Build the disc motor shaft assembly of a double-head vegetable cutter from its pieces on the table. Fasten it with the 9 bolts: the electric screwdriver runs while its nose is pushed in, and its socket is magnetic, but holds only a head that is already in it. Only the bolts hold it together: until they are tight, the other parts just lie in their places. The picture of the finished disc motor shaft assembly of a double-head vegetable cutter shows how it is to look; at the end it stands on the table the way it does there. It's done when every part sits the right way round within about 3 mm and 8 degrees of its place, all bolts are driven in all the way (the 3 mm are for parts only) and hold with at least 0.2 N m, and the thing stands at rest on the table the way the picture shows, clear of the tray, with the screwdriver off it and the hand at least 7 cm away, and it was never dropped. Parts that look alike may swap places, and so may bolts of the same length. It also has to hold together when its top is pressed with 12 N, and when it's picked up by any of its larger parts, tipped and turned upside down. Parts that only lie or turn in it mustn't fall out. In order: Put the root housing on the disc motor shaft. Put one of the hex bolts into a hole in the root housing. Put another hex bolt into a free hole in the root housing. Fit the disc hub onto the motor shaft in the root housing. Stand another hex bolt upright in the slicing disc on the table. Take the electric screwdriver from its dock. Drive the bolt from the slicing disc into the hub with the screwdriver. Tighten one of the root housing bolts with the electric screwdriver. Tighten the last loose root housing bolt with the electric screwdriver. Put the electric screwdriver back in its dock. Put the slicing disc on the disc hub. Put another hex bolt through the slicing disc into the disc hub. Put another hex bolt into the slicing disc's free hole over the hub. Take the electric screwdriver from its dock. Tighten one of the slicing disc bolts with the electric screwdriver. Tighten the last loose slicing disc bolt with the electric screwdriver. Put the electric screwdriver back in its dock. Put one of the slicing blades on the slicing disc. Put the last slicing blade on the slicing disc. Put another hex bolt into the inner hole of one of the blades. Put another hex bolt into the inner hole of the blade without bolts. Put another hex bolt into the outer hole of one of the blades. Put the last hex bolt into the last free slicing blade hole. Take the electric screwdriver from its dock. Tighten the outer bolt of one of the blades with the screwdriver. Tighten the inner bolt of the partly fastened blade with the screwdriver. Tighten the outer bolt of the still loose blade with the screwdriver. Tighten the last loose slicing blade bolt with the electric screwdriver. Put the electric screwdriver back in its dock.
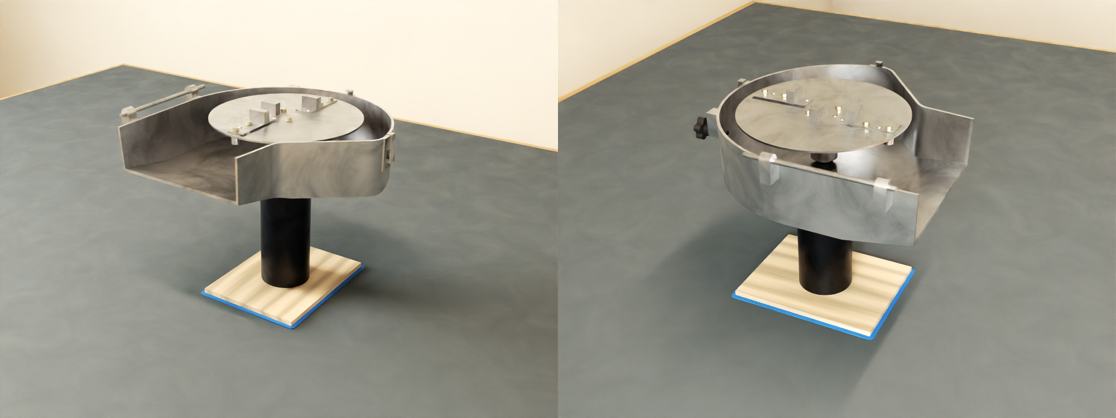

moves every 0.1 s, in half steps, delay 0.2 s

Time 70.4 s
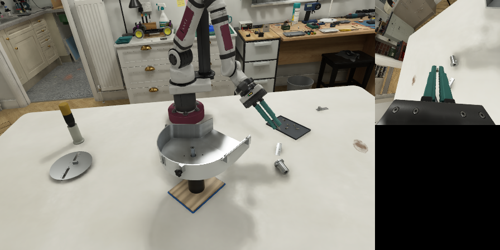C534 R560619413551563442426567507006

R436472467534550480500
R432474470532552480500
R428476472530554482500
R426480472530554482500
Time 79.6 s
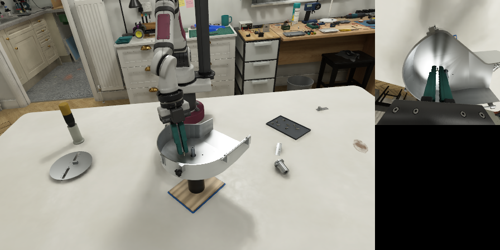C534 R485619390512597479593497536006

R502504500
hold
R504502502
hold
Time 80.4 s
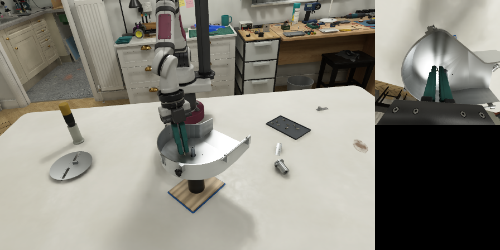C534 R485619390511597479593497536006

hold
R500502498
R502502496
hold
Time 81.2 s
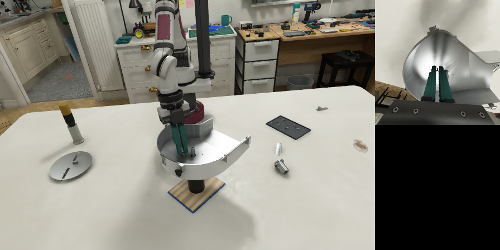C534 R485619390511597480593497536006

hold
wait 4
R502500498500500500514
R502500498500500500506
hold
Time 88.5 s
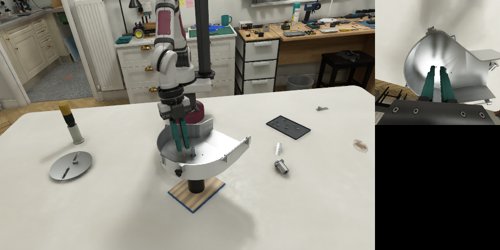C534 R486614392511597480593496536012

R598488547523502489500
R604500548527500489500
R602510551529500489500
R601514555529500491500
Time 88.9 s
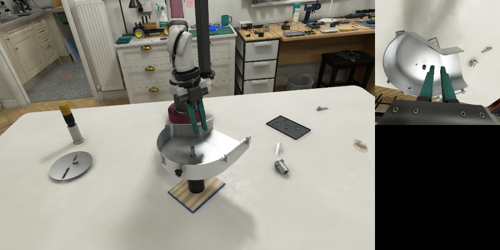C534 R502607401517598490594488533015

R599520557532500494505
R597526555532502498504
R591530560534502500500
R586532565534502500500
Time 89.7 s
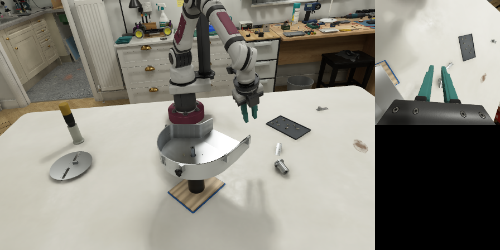C534 R543616426519592533594473521019

R568552567534506514500
R564556569532506516500
R561556572532508516497
R557556574530508519500
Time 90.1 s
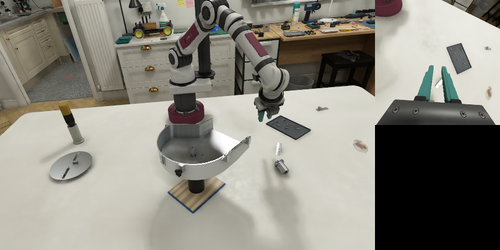C534 R559625440511583555597480511023

R553556578528506519500
R551556579528506517500
R547550577526504513500
R543540572521502510500
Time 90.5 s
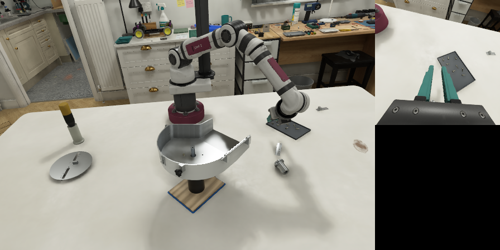C534 R571637456502569572600493504020

R533530559515500504500
R523524542510500501500
R513516523
R505508509
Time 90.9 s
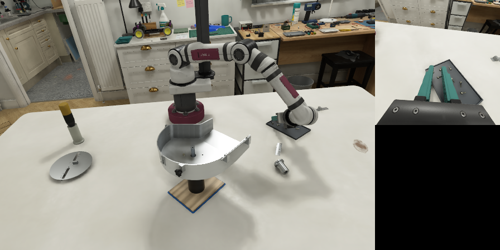C534 R580645470497557582600501503020

hold
hold
hold
hold
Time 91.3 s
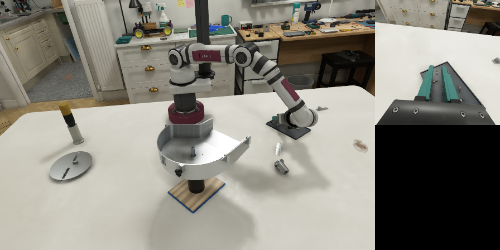C534 R582647474497555583600501503020

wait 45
R500500500500500500492
R500506500
R500510500
R500510502500500498500
R500510502
R500508500
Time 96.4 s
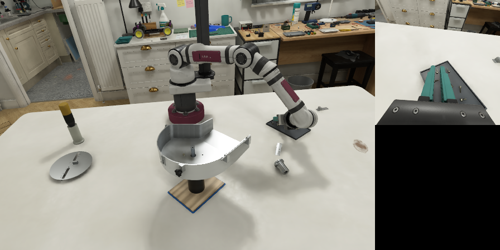C534 R582649474497555583600500503012

R500506500
R500506500
R500506502
hold
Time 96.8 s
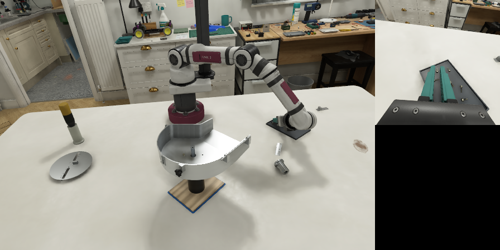C534 R582650474498555583600500503012

R500502500
R500500500500500500488
hold
hold
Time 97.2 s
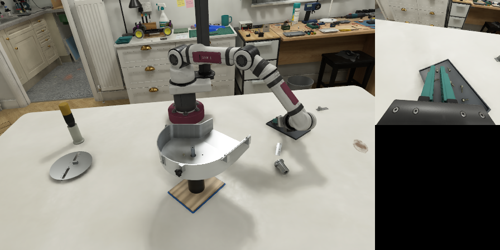C534 R582651474498555583600500503012

hold
hold
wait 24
R500484496
R497466490496500502500
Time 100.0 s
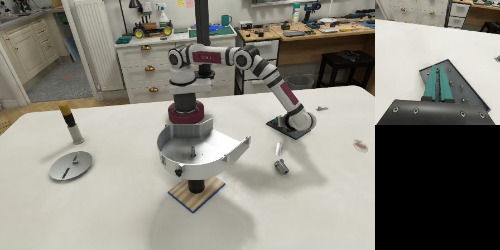C534 R582651474498555583600500503006

R490460465489504507500
R482458436479506512500
R472456419472508515500
R467452409468510518500
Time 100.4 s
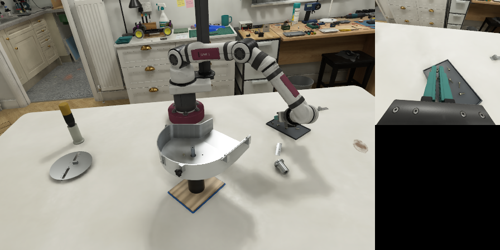C534 R581644468498560580600503500006

R459450408468512518500
R453452411468514518500
R450452413468514518500
R446450416466514518500
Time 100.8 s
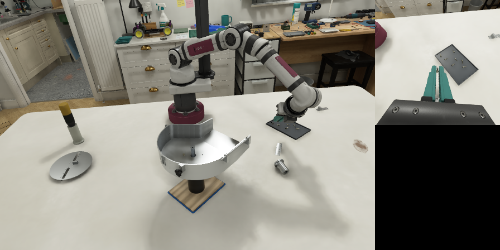C534 R573634449496577564598514489006

R442448416466514516500
R438450417468516516500
R436452419468516516500
R432454419465516514500
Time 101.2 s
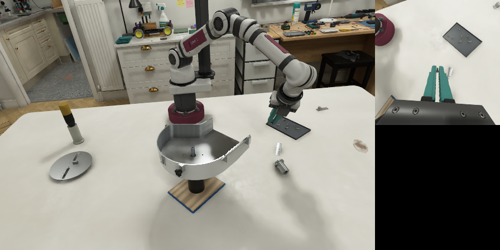C534 R561623431493590544594520473006

R427458424465518514500
R421460427465518514500
R418464431465518512500
R412468436465518512500
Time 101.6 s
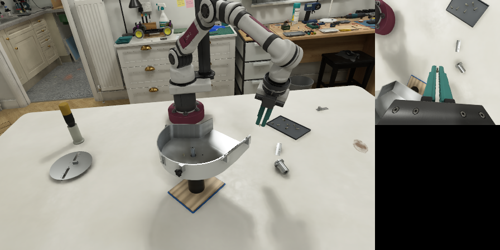C534 R546614414489597522587520455006

R406472438465520512500
R401478441463520510500
R395490448463518510500
R394502452465518510500
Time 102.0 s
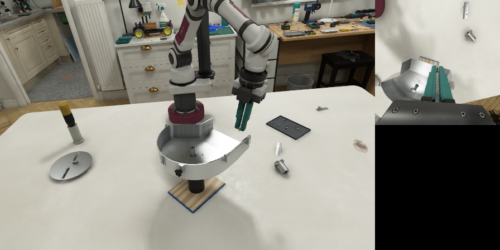C534 R527608400483599498578513439006

R407514460469516508500
R426526472474512505500
R456534487484508504500
R483536496
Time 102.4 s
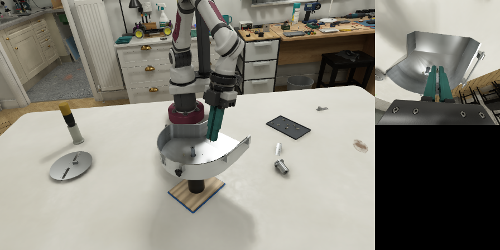C534 R506610390477595477569500428006

R498524498
hold
hold
hold
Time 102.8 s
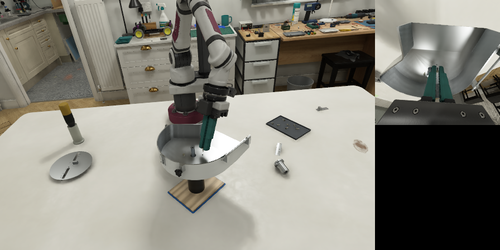C534 R502616389475593474567498426006

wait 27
R500502500
R498506500498500500500
R496510502498500498500
R498512502
R498510500
R500508498
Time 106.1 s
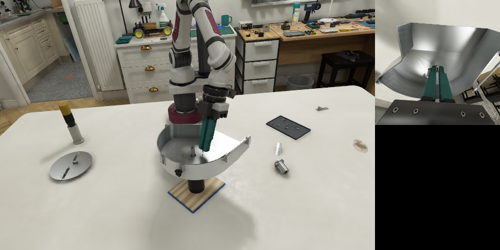C534 R502617389475593473568497426006

R500506498
R500504500
R500504502
R500506502
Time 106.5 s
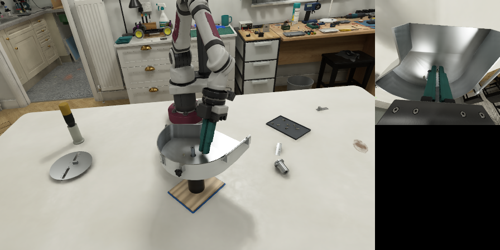C534 R502619389475593473567496426006

R500508502
hold
hold
hold
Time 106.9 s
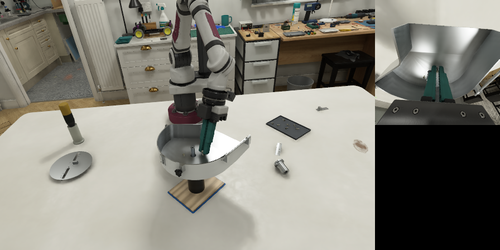C534 R502619389475593472568496426006

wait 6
R500506502
R498502502
hold
hold
R498502502
hold
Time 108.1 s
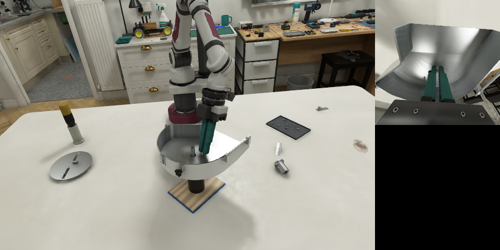C534 R502620389475593473567496426006

hold
R498502502
R498504502
R498506502
hold
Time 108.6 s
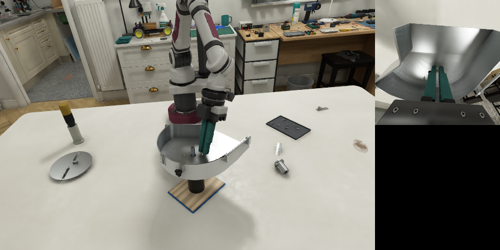C534 R502620389476593472568496427006

hold
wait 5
R498500502500500502514
R498500502500500502506
hold
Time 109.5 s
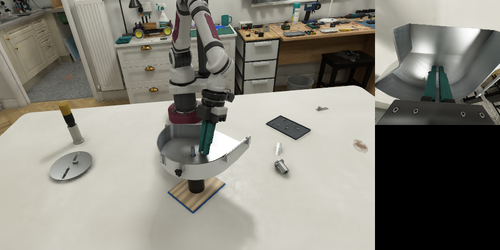C534 R502620389476593472568496427006

hold
hold
hold
hold
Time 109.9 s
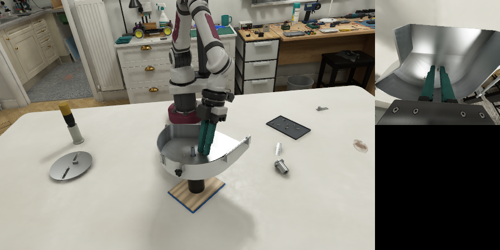C534 R501620389475593472568496427012

hold
hold
hold
hold
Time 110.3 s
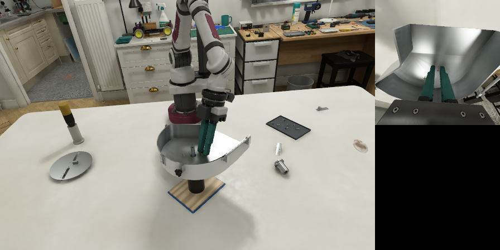C534 R501620389475593472568496427012

hold
hold
hold
hold
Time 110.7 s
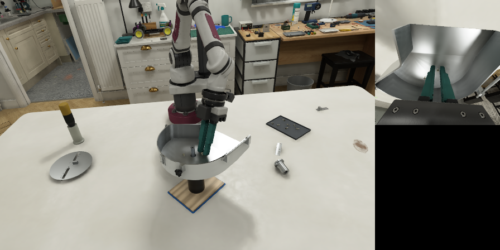C534 R501620389475593472568496427012

hold
hold
hold
hold
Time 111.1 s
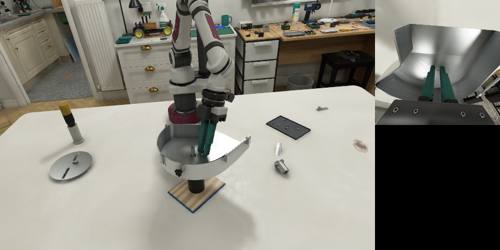C534 R501620389475593472568496427012

hold
hold
hold
hold
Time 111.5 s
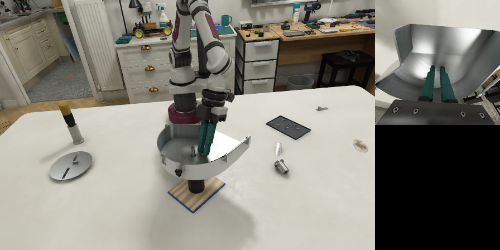C534 R501620389475593472568496427012

hold
hold
hold
hold
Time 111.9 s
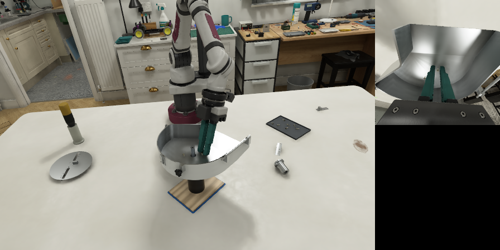C534 R501620389475593472568496427012

hold
hold
hold
hold
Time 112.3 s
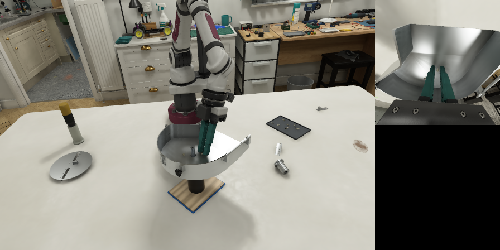C534 R501620389475593472568496427012

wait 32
R502494500
R504476502
R506454501498500498500
R512436503491502495500
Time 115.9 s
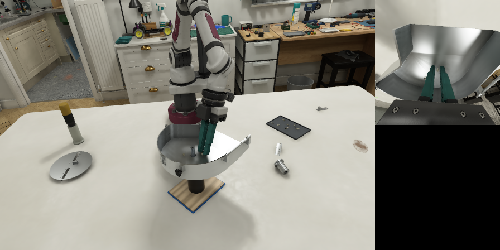C534 R502620389475593473568497426012

R524426501489506489512
R546424501492510481500
R571436502497516472524
R595462503502520466500
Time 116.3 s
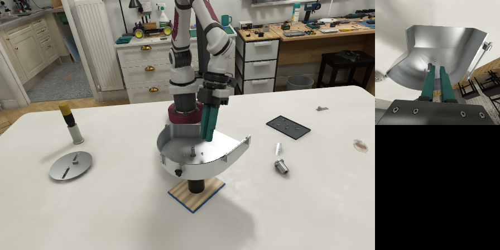C534 R505607390478592468566489426012

R607488504510520465521
R609508502516518466500
R607524502520516467512
R603538506523514471500
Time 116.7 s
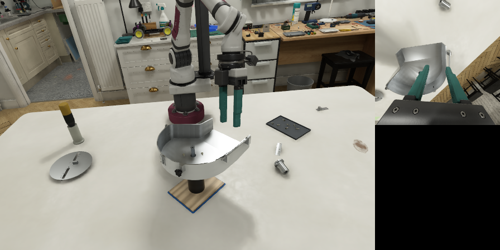C534 R524597390496596471551477417049

R596550509523514475509
R588560510526512479500
R578570515526510483500
R571578520524508485500
